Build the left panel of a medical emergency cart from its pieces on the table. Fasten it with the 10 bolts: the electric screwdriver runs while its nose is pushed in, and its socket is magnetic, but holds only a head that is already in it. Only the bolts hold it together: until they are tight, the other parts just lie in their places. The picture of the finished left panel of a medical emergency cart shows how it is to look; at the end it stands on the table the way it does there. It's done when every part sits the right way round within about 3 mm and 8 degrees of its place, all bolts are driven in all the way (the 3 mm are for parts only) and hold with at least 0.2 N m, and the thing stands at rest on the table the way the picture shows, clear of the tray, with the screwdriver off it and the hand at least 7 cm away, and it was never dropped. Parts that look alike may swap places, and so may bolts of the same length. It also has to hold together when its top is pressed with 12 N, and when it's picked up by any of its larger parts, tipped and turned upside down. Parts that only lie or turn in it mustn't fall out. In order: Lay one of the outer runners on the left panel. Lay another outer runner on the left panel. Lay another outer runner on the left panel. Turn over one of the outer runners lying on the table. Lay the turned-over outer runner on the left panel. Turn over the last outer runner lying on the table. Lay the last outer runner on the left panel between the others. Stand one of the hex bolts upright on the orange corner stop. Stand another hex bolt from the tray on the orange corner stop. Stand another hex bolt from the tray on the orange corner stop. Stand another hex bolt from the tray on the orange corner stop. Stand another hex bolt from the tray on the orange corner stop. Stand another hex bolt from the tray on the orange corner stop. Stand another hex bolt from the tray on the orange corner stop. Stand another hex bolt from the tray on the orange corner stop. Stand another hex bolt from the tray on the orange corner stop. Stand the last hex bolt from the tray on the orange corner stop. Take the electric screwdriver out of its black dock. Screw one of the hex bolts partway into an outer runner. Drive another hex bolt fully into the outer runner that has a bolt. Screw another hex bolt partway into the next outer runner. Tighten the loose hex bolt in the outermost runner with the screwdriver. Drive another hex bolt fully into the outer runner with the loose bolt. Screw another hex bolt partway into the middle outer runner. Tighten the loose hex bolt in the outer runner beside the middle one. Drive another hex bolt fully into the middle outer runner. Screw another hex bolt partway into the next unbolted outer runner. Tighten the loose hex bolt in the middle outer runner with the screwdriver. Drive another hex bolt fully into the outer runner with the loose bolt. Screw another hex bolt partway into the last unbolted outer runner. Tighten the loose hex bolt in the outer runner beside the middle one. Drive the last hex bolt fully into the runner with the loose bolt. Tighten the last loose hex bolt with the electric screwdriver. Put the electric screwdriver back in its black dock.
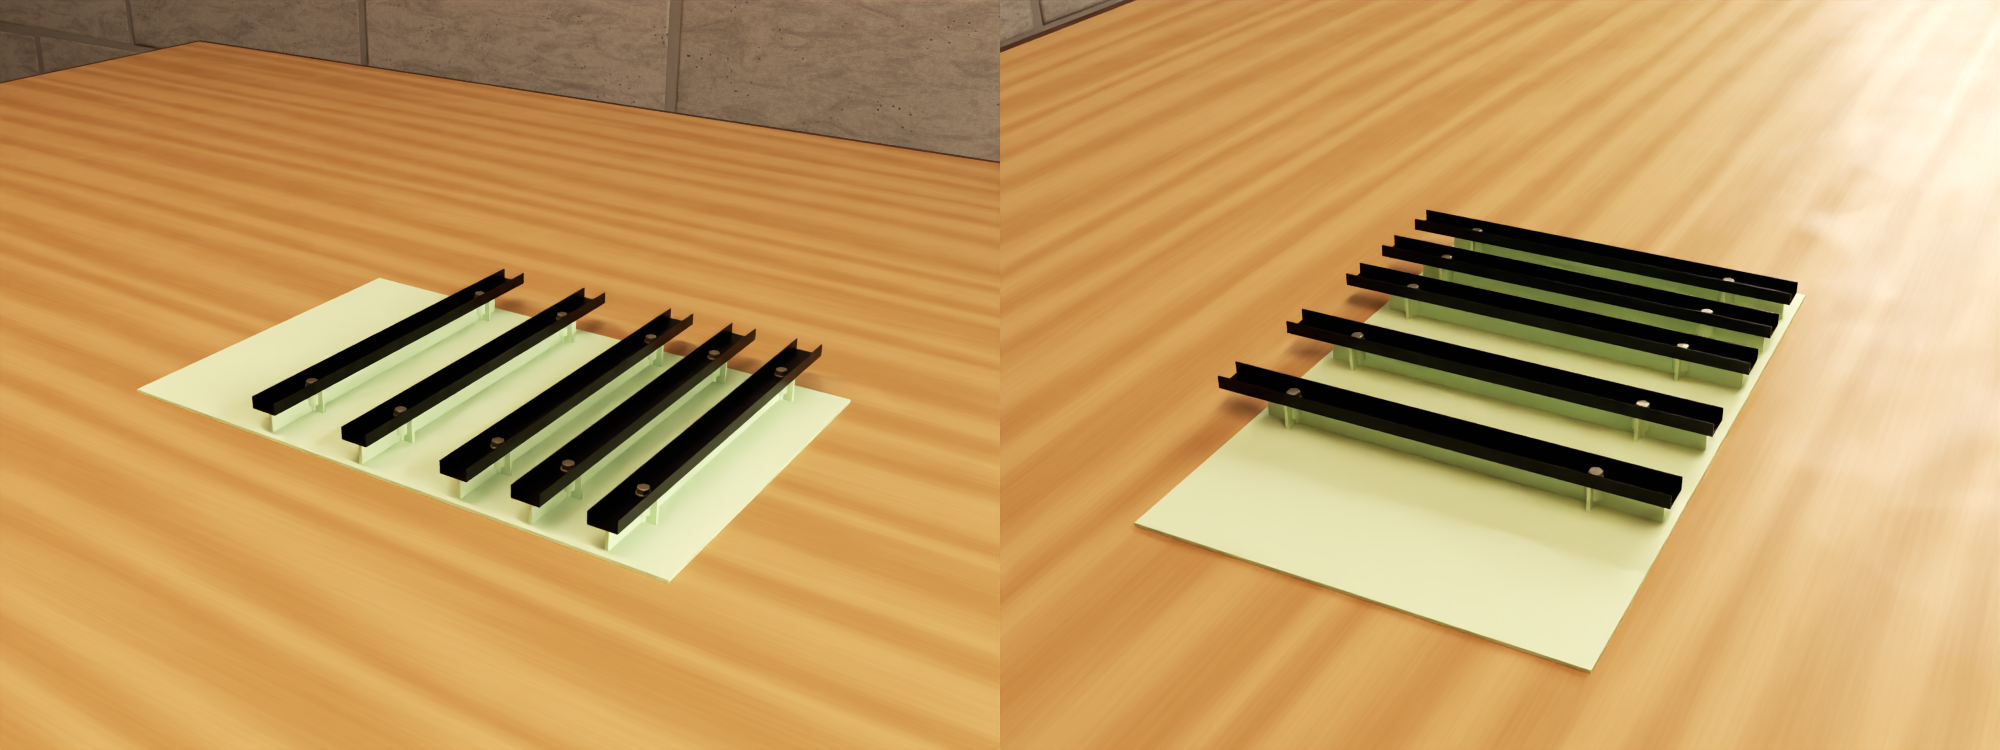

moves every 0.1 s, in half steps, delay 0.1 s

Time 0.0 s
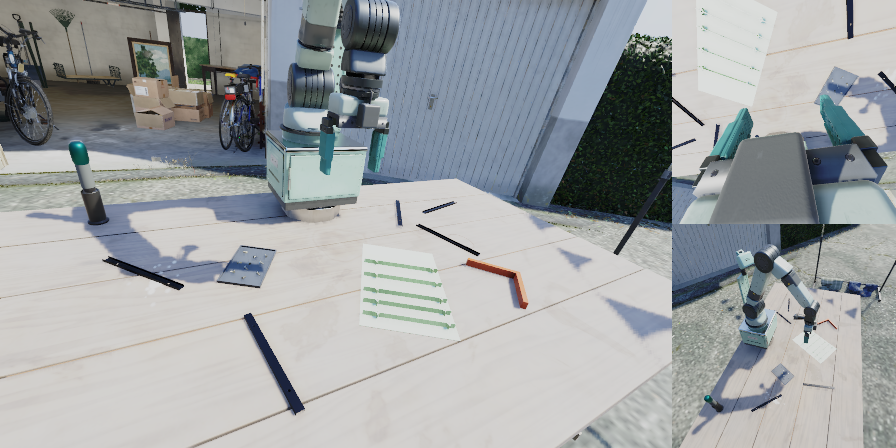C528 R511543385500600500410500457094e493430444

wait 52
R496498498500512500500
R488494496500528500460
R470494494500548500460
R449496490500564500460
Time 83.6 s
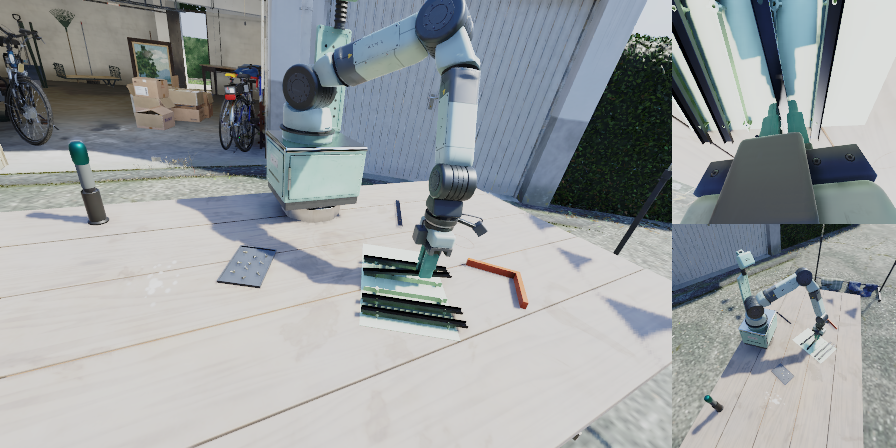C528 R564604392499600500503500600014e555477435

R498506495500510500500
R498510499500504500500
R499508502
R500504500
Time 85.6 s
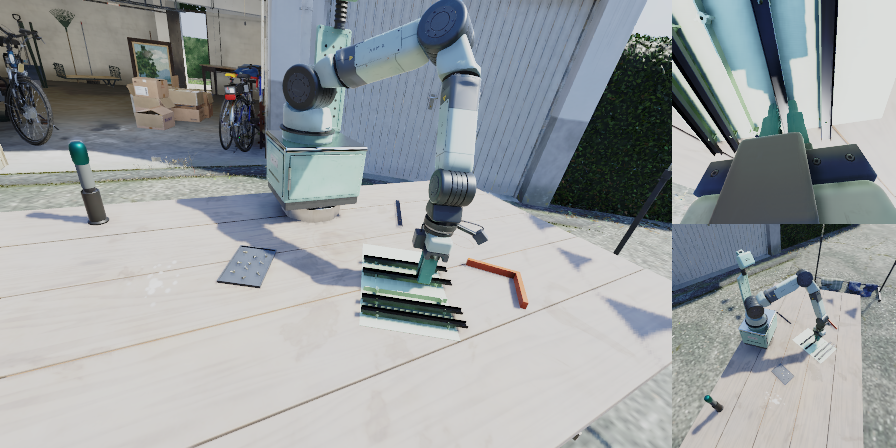C528 R563607391499600500510500599014e556479434

hold
hold
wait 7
R500500500500500500515
R500500500500500500509
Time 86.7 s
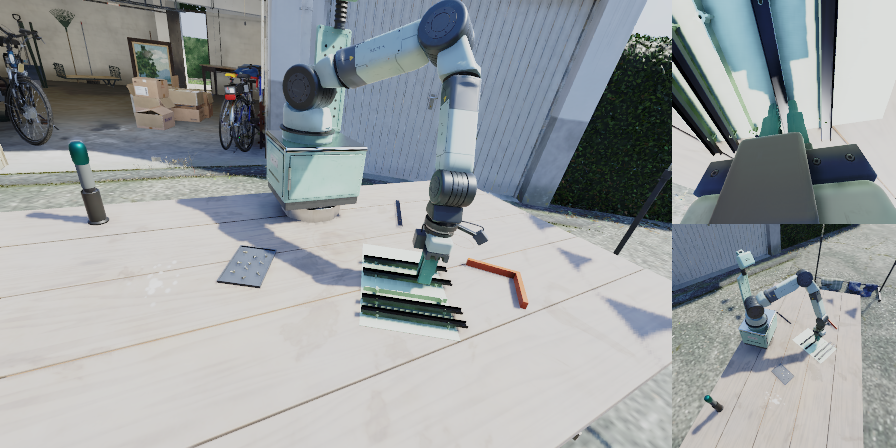C528 R563607391499600500510500599014e556480434

hold
hold
hold
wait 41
R500488500500498500500
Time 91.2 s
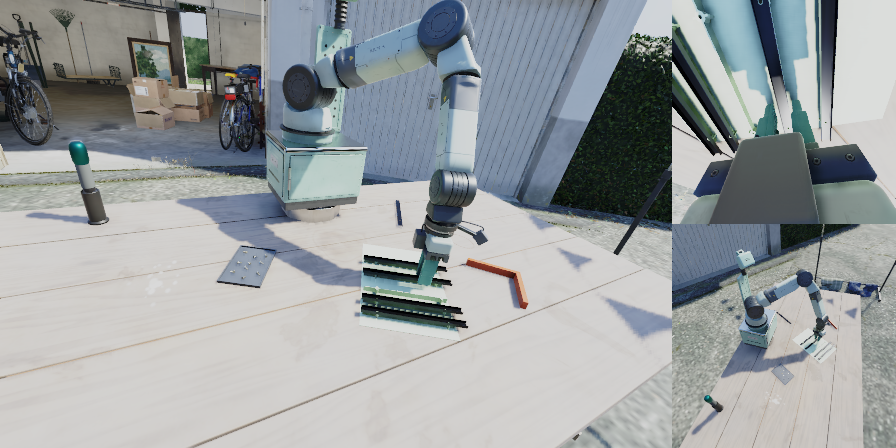C528 R563607391499600500510500599023e556480434

R501468503500494500506
R512456521500482500500
R527456549500464500500
R537464570500458500497
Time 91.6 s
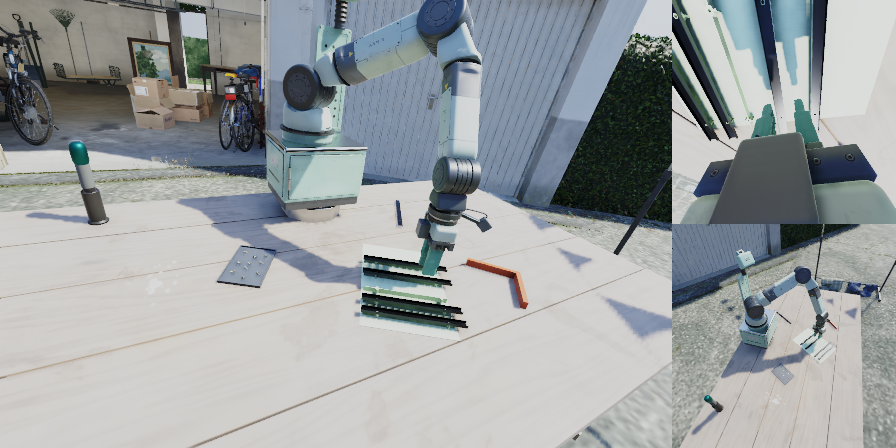C528 R566599396499600500496500600029e555472440

R542470586502458501500
R540480594502464501500
R535488596500468500500
R530492596500470500500
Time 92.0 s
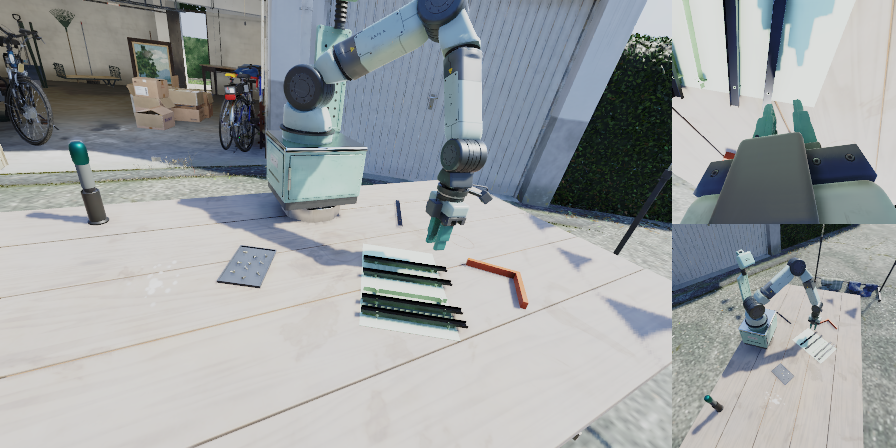C528 R574594413499600500471500596026e556466450

R530494605500470500500
R524496604500474500500
R517498605502474501500
R512500606502474501500
